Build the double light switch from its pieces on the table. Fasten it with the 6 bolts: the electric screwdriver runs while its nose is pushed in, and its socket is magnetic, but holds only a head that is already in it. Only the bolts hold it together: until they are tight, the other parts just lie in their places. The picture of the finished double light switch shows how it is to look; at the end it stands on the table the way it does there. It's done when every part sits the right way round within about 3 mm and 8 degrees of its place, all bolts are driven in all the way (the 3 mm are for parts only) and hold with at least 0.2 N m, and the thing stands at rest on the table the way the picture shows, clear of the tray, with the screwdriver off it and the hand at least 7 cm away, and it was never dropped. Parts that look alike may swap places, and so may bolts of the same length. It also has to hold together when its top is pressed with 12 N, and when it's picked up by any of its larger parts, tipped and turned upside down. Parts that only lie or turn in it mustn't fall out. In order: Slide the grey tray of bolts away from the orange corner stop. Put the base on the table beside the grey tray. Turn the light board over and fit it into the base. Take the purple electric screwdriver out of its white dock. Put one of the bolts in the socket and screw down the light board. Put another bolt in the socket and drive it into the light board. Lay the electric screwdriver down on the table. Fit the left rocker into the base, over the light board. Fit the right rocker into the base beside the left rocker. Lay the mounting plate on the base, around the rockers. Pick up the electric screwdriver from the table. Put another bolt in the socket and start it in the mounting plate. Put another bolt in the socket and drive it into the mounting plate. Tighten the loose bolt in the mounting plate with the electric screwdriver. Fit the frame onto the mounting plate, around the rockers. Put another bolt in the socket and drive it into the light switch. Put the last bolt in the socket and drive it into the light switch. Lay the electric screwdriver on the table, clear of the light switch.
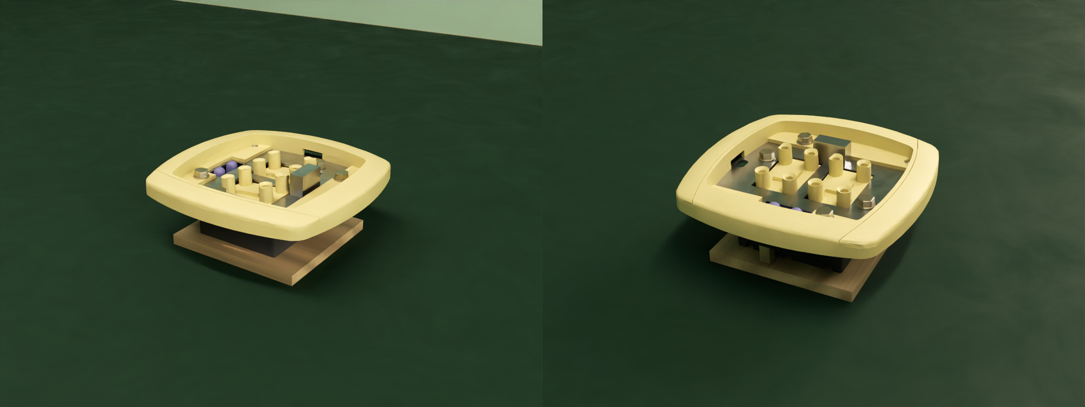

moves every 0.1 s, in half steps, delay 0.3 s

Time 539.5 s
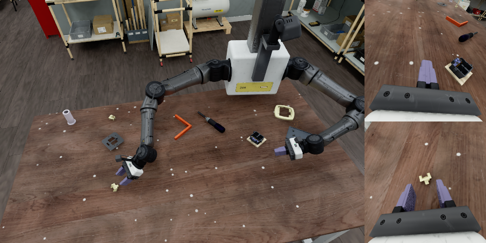C548 R424750380429558461451499587048e460702477 L612746416406534497496499600000e721714461

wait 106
R500490500
R500472500
R500470500
R498484499
hold
hold
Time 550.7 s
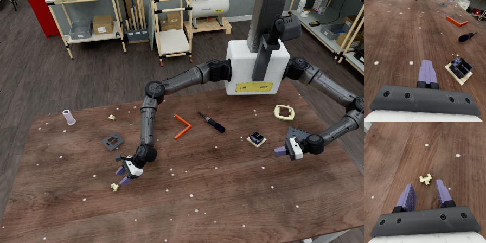C548 R424747380429558461451499587048e460700478 L612746416406534497496499600000e721714461

hold
hold
B504500503
B516503513
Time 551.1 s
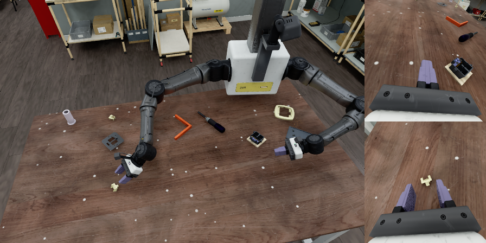C548 R424746380429558461451499587048e460700478 L612746416406534497496499600000e721714461

B531506526
B544507537
B551507542
B550505541
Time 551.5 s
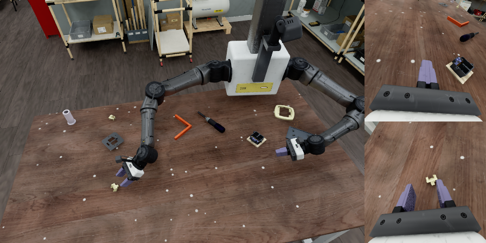C548 R430746369430559458447498585048e463700466 L617747412406534493493499600000e726714459

B541502533
B526501522
B510501509
hold
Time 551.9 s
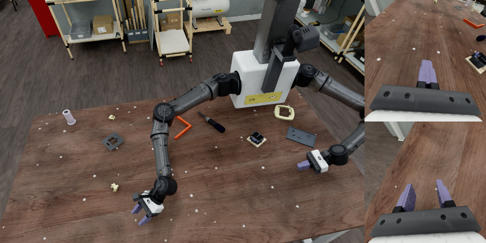C548 R457745326436558450438499578048e476700429 L636745391408534482481500598000e737714454

hold
hold
hold
hold
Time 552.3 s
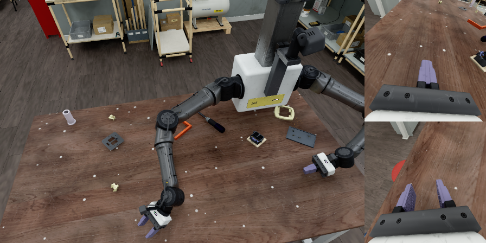C548 R460746323437559449437498577048e478700425 L638746392408534481479499598000e739714454

hold
hold
hold
hold
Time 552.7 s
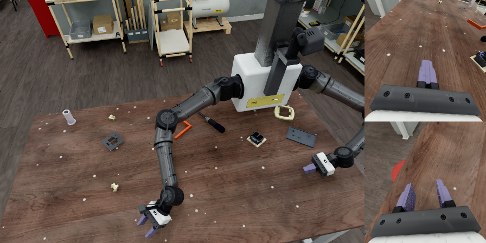C548 R460746322437558449436499577048e478700425 L639746391408534481479500598000e739714454

hold
hold
hold
hold
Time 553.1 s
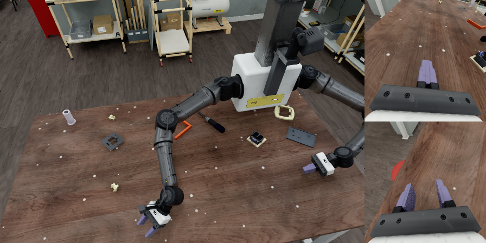C548 R460746322437558449436499577048e478700425 L638746391408534481479499598000e739714454

hold
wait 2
R497500503501500498496
R491500510503500497500
R479500523506500493500
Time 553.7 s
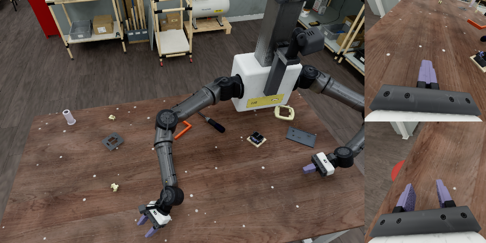C548 R460746322437558449436499577048e478700425 L638746391408534481479499598000e739714454

R466502538510500488506
R453502553513500483500
R445500561516500480500
R441502566519500478500
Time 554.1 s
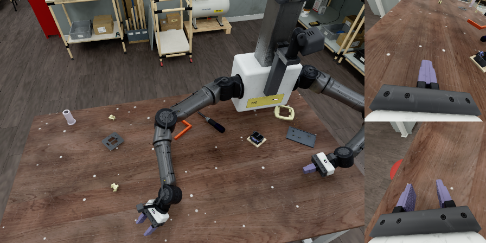C548 R457746326439562451436499577044e475700430 L638746391408534481479500598000e739714454

R441502566519498478500
R443502567519500478500
R443502567517500478500
R441502566516500480500
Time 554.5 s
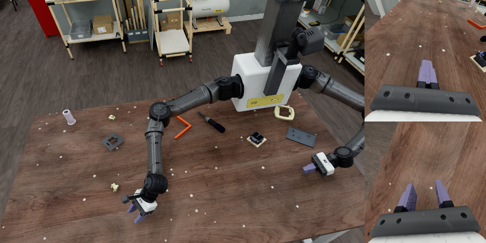C548 R444746339450577460436498577044e468700441 L638746391408534481479499598000e739714454

R439500568518500480500
R441500568519500478500
R441500566519500478500
R446502563518500480500
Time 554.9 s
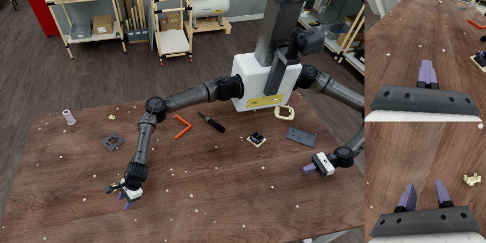C548 R430746356465589472435499576044e464701449 L638746391408534481479499598000e739714454

R452502557516500482500
R462500545512500487500
R476500531507500492500
R489500516504500495500
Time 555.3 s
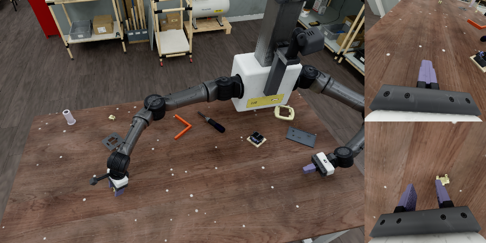C548 R419746368478596483435499576044e463701451 L638746391408534481479499598000e739714454

hold
R500500500
hold
hold
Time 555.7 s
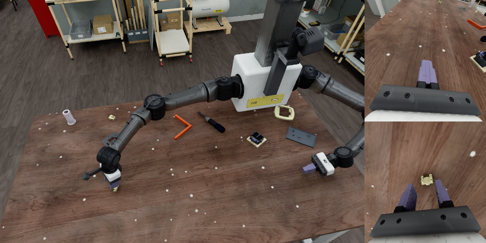C548 R414746374484598487435499576044e463701451 L638746391408534481479499598000e739714454

hold
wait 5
R498508499
R494520498
R493536496
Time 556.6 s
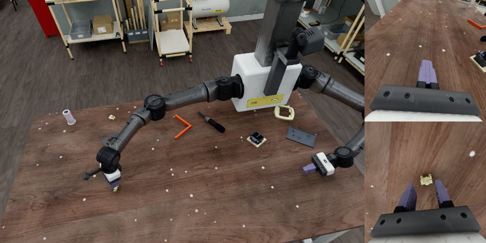C548 R414746374484598487435499576044e463701451 L638746391408534481479499598000e739714454

R494550492502500499500
R494550492
R495540494e510504480
R497528497
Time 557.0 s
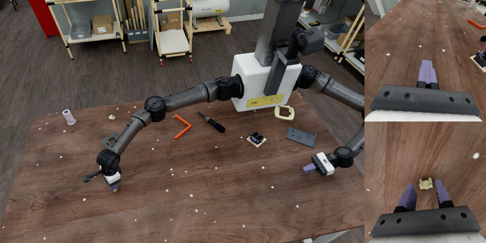C548 R413754373484598488435499576044e464702447 L638746391408534481479499598000e739714454

R496518499
R496510499
hold
hold
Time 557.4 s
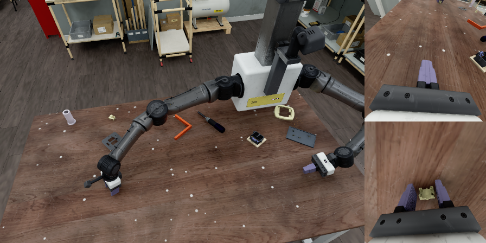C548 R412761372484598488435499576044e466704443 L638746391408534481479500598000e739714454

R500498500500500500460
R500498500500500500460
R500500500500500500460
hold
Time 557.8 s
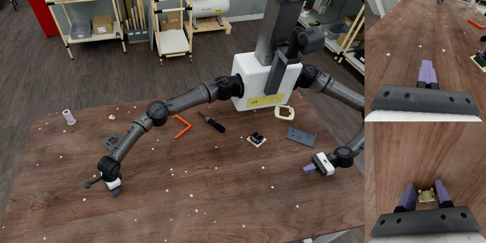C548 R412761372484598488435499576044e466704443 L638746391408534481479499598000e739714454

hold
R500500500500500500466
hold
hold
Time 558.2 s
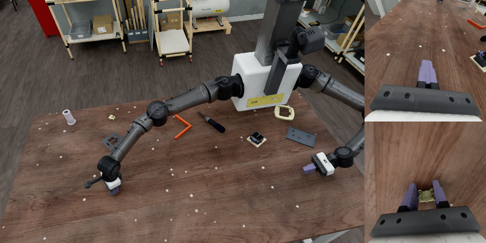C548 R412761372484598488435499576032e466704443 L638746391408534481479499598000e739714454

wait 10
R500498500
R500490500
R500478500
R498456499
R498436499
R498438499
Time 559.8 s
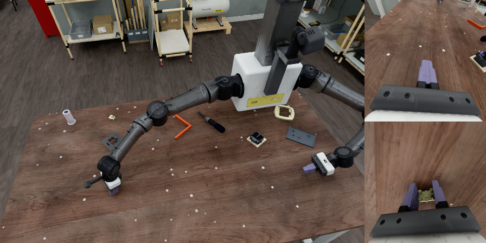C548 R412759372484598488435499576032e466703443 L638746391408534481479499598000e739714454

R500454500
R500476500
hold
hold
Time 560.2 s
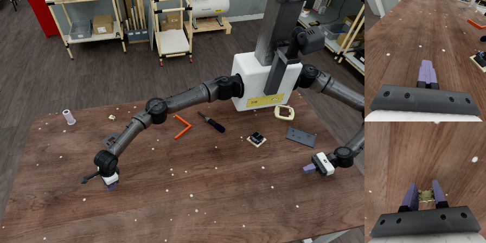C548 R412747372484598488435499576032e465700445 L638746391408534481479499598000e739714454

hold
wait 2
R500492500 L500494500
R500478500e499476502 L500480500
R500462500e499458502 L500462500
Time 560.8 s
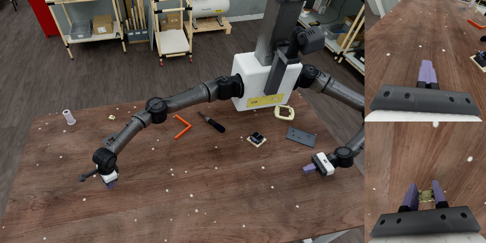C548 R412745372484598488435499576032e466699444 L638746391408534481479499598000e739714454

R501452498e500448500 L501450498
R500450500e500446500 L501448498e500450500
R500450500e500448500 L500450500e500450500
R500456500e500456500 L499458502
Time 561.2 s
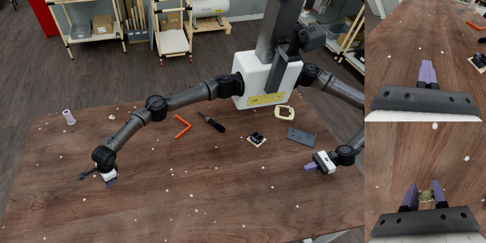C548 R412739372484598488435499576032e465692444 L638740391408534481479499598000e739707454

R500472500 L500472500
R500488500 L500488500
hold
hold
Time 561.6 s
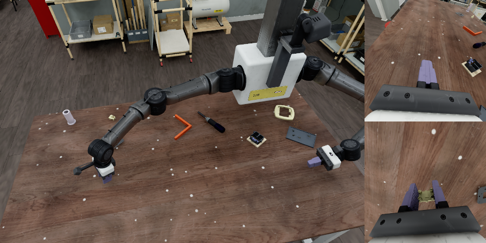C548 R412729372484598488435499576032e466683444 L638729391408534481479499598000e739698454

R500500500
hold
hold
hold
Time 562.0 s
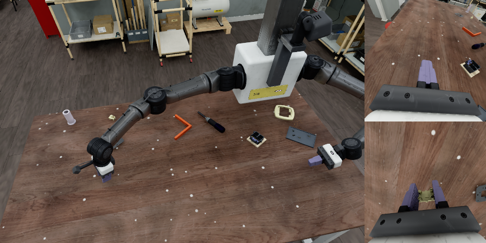C548 R412728372484598488435499576032e466683444 L638729391408534481479499598000e739698454

hold
B498500499
B491500497
B479500493
B466500488
B455499483
B447499480
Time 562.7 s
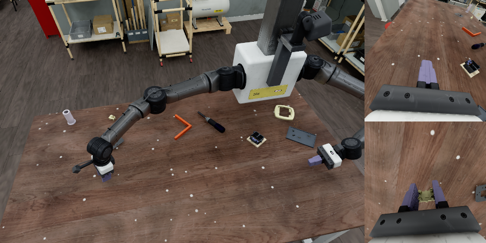C548 R411728374484598488435499576032e464683450 L637728392408534481480500598000e737698457

B441498479
B438496478
B437496477
B439495477
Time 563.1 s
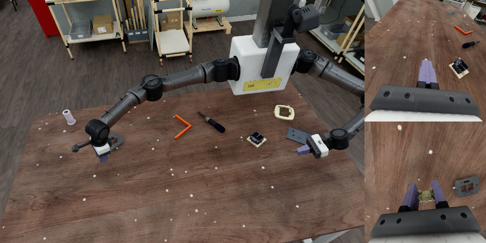C548 R399728406484598489439499580032e456683480 L627729412407534486485499599000e730698471

B443494479
B449494481
B458494484
B469495488
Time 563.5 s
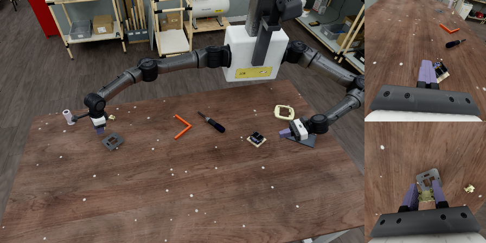C548 R386729447483598491445499584032e447683516 L613729437406534493492499600000e720698488

B481497493
B492499497
hold
hold
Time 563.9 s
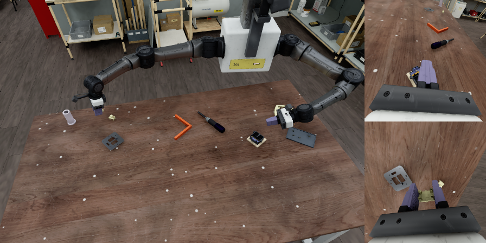C548 R377728475483598491449499586032e443683536 L603729454406534497496499600000e714698498

hold
hold
hold
hold
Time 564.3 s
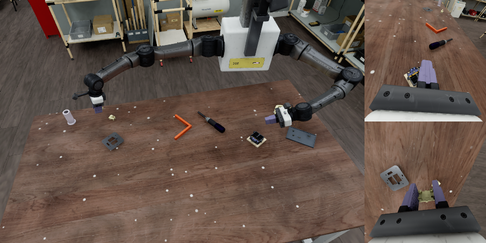C548 R377728473483598491449499586032e443683536 L604729453406534497496500600000e714698498

hold
hold
hold
hold
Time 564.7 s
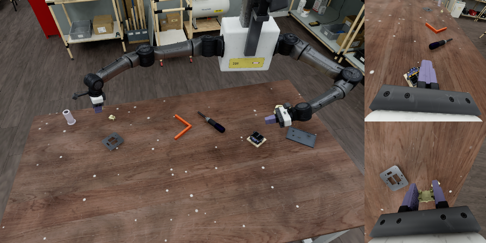C548 R377728474483598491449499586032e443683536 L604729454406534497497499600000e714698498

hold
hold
hold
hold
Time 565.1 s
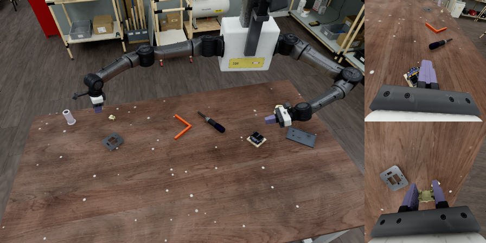C548 R377728474483598491449499586032e443683536 L604729454406534497497499600000e714698498

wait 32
R506500500 L500500500500500500535
R516500501501502498500 L499498502498502499500
R533498501504504495500 L500496506494504498500e501506502
R556498502506506493500 L500494508492506498500
R575496501507506492500 L501494511491508495500
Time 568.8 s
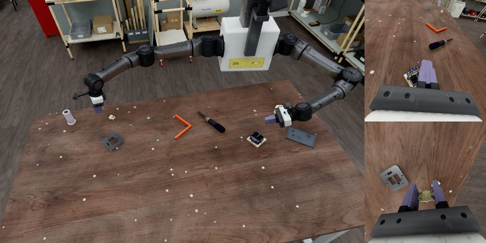C548 R378728474483598491449499586032e442683538 L604729454406534497497500600000e714698498

R589496503508508488500 L500490513489510495500
R598496501508510486500 L500490513487510494500
R601496503510510486500 L501490511487512496500
R601496503510510488500 L500490513487512496500
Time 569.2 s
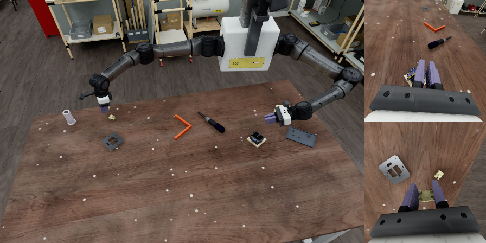C548 R391728474487599496453497588032e440684547 L604728456407536500502506600017e714697499

R600496500508510488500 L500490513487510494500
R600496500508508486500 L500490513487510494500
R599496502510508486500 L500490513487510494500
R599496502510510486500 L499490512487510496500
